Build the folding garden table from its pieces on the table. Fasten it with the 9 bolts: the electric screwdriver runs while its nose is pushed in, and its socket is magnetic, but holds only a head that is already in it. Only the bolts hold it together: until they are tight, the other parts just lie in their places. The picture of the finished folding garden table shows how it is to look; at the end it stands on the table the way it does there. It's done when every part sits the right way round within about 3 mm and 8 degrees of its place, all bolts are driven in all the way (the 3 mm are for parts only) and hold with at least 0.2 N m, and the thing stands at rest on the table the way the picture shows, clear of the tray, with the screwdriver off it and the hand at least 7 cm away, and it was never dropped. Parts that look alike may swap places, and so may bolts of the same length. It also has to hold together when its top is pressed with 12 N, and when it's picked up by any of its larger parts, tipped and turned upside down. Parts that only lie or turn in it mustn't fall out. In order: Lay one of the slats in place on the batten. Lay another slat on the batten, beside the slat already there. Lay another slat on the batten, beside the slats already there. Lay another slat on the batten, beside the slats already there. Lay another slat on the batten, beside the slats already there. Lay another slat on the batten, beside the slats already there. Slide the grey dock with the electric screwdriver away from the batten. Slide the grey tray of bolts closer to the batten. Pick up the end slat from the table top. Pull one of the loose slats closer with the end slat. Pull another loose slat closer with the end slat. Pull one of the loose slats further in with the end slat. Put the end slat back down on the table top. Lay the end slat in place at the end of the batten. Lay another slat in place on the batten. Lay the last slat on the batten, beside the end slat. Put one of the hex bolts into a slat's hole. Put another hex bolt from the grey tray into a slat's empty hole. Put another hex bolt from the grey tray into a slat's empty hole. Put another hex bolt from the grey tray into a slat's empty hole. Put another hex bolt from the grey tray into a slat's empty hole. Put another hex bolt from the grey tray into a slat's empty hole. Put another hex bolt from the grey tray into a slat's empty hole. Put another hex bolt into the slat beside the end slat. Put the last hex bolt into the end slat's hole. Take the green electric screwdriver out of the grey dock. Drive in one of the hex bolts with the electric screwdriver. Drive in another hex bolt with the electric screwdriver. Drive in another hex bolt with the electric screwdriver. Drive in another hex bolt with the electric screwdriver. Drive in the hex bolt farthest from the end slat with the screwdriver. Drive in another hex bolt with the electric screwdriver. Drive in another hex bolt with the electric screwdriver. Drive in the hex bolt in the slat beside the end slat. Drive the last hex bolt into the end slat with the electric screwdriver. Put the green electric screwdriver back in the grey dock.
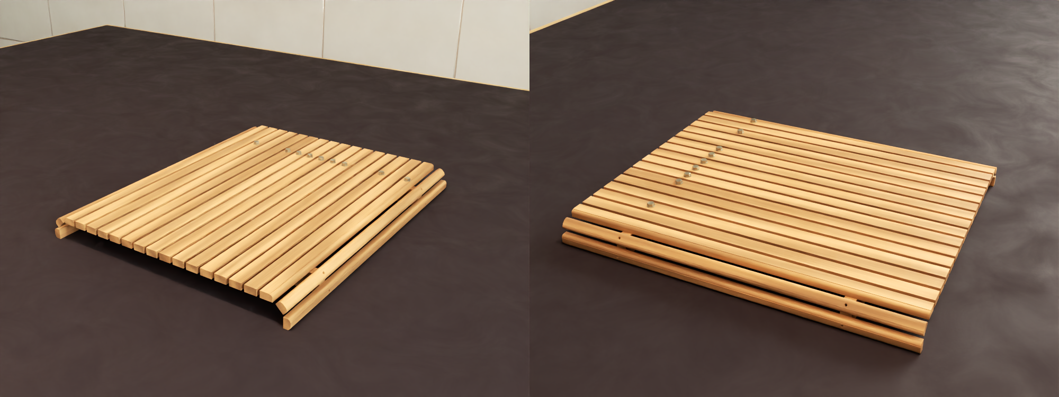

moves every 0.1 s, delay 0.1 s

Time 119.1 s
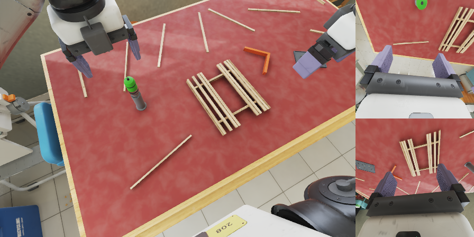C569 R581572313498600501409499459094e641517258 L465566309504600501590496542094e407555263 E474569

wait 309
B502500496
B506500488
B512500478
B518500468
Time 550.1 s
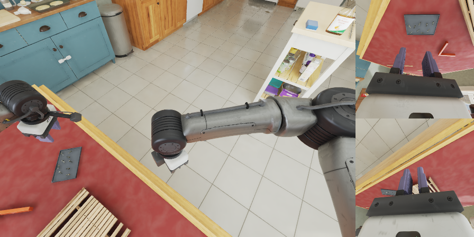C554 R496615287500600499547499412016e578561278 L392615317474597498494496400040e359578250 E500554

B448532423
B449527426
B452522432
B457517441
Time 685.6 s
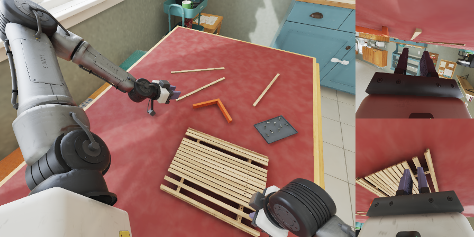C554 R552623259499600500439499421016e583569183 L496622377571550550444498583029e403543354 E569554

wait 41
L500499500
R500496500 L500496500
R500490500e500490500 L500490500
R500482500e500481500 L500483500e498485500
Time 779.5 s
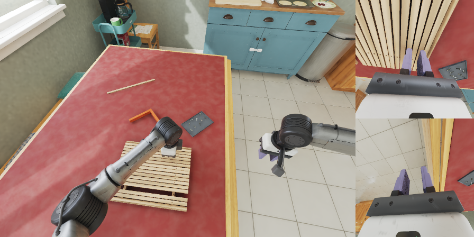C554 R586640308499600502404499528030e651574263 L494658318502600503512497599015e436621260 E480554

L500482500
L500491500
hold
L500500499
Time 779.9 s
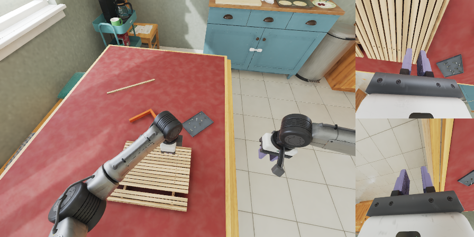C554 R586640308499600502404499528030e651574263 L494651318502600503512497599015e436618262 E480554

hold
hold
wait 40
R500498500 L500498500
R500493500 L500492500
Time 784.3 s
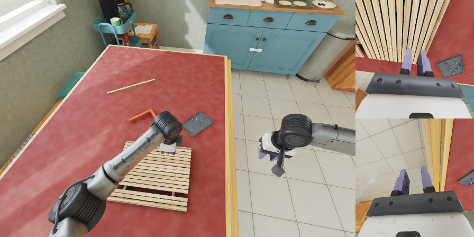C554 R586640308499600502404499528030e651574263 L494651318502600503512497599015e436618262 E480554

R500484501 L500483501e497488506
R500470502 L501471501e493475511
R501458504 L500459501e489463515
R501451506 L500451501e487452517
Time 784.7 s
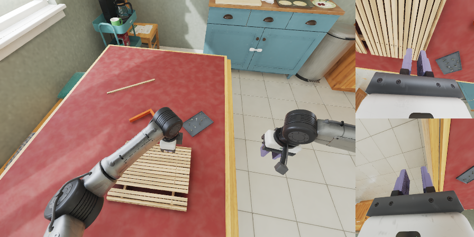C554 R586633308499600502404499528030e652572262 L494645318502600503512497599015e434613264 E480554

R501449507 L499448500e486446517
R501452506 L499448500e489447513
R501460505 L499451499e492449510
R501471504 L500453499e494450507
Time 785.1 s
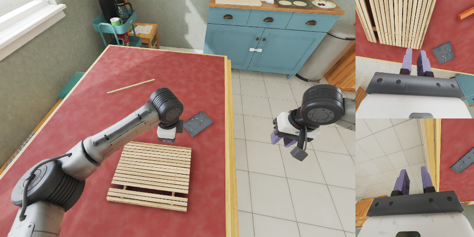C554 R586612310499600503404499528030e652570261 L494623318502600503512497599015e429592270 E480554

R501483503 L499460499
R500492501 L499470500e500474502
Re499498502 L500483500e500480501
L501493500
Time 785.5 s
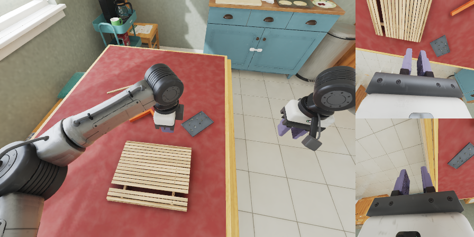C554 R587603312499600502404499528030e651569263 L494606318502600503512497599015e427576272 E480554

L500499500
hold
hold
hold
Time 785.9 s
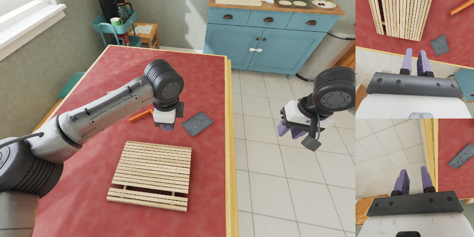C554 R587604312499600502404499528030e651570263 L494605318502600503512497599015e427573272 E480554

hold
B501502504
B503505511
B505510521
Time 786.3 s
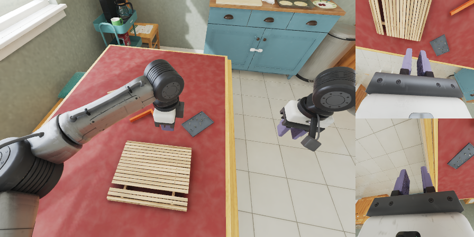C554 R586604312500600502404499528030e651570263 L493605318502600503512497599015e427573272 E480554

B508515531
B512519540
B515522549
B518526556
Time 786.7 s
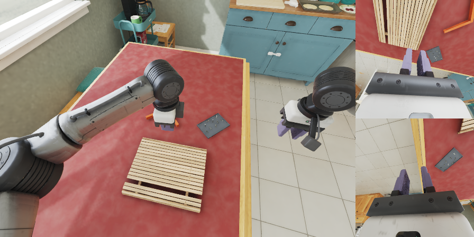C554 R582604314499600502404499526030e650570264 L489605319502600503511497599015e425573273 E480554

B522529563
B526531569
R499500501 B530533575
B534533579
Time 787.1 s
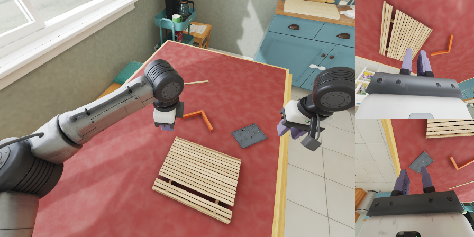C554 R581603315499600502403499525030e652569264 L489604319502600503509497600015e427573272 E480554

B537533582
B539532584
B542529584
B544525583
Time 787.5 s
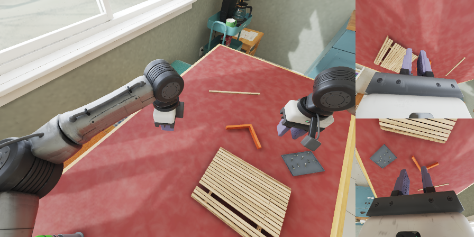C554 R577605318499600502403499525030e648571265 L484606321502600503509497600015e423574275 E480554

B544522581
B543520579
B541516575
B539512570
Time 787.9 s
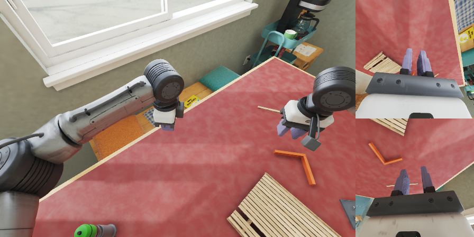C554 R582601317499600502403499525030e652567265 L490602319502600503509497600015e428571272 E480554

B535509563
B531506557
B527504549
B522502541
